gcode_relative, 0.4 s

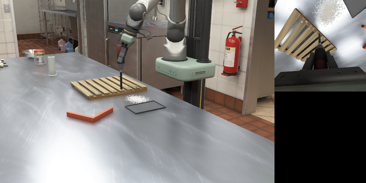R 541 277 176, 28 -21 -94, 62 78 1, 35. Base. Camera 1147 1540 455, -46 -84 -30, -88 48 0

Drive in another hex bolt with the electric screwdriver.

G91 G1 X-0.5 Y-0.5 Z-1.8 A0.0 B0.0 C0.0 S25.3
